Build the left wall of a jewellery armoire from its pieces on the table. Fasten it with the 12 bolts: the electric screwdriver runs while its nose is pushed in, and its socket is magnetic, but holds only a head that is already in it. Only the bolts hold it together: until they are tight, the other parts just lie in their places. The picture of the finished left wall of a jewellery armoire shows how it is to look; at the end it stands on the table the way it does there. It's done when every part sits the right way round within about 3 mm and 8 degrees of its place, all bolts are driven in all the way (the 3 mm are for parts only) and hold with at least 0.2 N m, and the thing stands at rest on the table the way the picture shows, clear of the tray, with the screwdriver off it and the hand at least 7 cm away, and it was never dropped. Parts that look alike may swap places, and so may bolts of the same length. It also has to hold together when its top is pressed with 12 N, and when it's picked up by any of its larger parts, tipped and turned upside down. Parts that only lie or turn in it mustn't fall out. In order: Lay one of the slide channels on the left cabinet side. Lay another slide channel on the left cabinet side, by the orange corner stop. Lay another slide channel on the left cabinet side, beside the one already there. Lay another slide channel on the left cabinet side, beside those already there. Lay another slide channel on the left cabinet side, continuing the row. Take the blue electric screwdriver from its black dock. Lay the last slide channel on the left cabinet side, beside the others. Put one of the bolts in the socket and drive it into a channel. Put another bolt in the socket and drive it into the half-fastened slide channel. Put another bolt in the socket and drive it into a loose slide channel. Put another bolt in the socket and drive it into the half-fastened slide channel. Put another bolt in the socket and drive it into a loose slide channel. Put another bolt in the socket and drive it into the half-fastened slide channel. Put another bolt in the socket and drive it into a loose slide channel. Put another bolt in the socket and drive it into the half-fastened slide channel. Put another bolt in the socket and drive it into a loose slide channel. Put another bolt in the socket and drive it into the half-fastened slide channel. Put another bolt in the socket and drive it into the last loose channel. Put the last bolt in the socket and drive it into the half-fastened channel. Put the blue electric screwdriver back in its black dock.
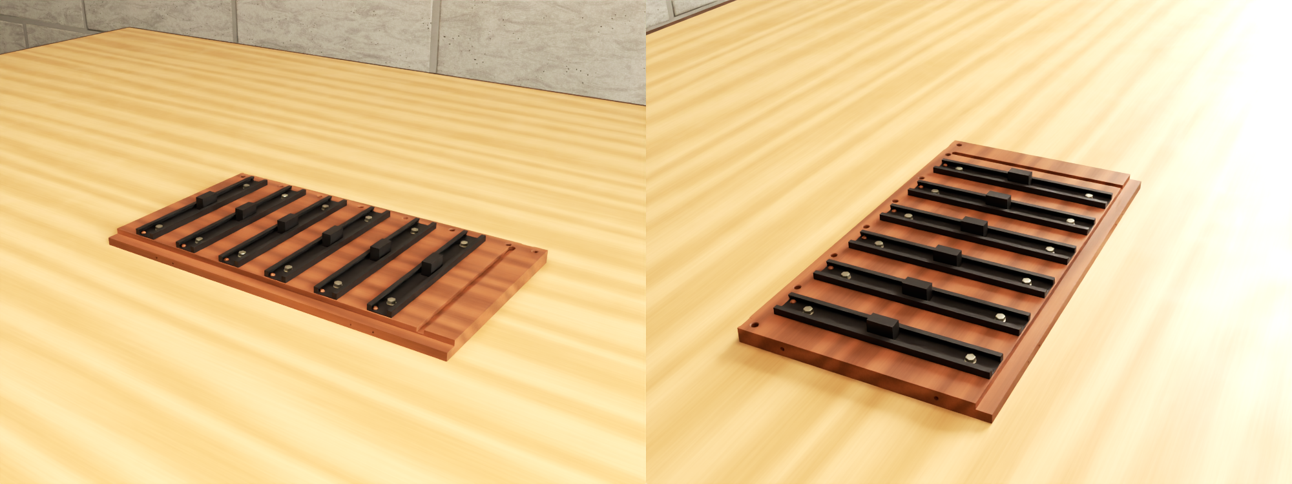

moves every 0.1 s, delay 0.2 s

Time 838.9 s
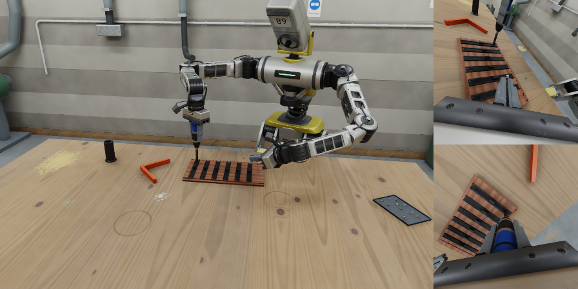C524 R480629547500600501430500572031e469575618 L531637524435540565564484575002e631607521

L493500503499502504500
hold
hold
hold
hold
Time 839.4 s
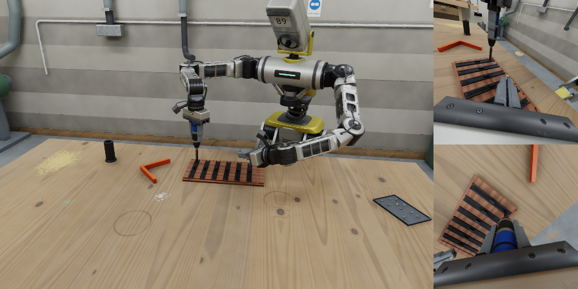C524 R480629547500600501430500572031e468575618 L523636528434532568572499570002e623610523

hold
L500500500
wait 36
R500504500
R500502500501500500500
R501501497504500501500
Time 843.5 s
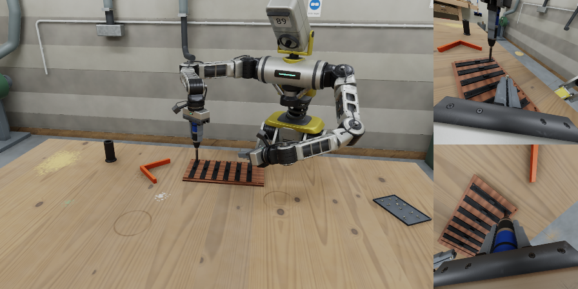C524 R480629547500600501430500572031e468575618 L523636528434532568572499570002e623610523

R502501493507500502500
R503502489512500503500
R504503486516500504500
R505504484518500506500
R505505484518500506500
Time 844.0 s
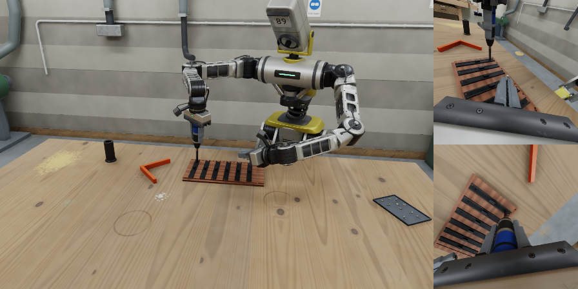C524 R481629544497599514431487571031e472574610 L523636528434532568572499570002e623610523

R505504486516500505500
R504502488514500505500
R504495491509499503500
R504487495505499502500
R507479497499500501500e503485498
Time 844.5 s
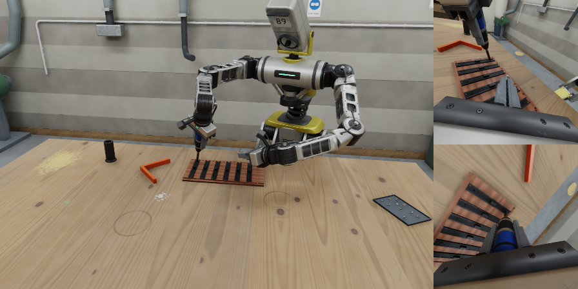C524 R483630537488590543433461563031e491574586 L523636528434532568572499570002e623610523

R515474497495500499500e494475506 Le501497498
R526471495491500497500e490468511
R537471494488500496500e490466513 L500499499499500501500
R544474494486501496500
R546472494485501495500 L500500500
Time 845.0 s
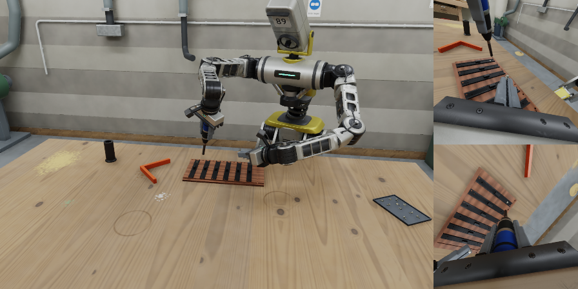C524 R492618534489593535432467565031e493565586 L523636528434532568572500570002e624609522

R547471493485500494500
R546472492485500495500
R541478493487500496500
R533484495489500496500
R521492496493500497500
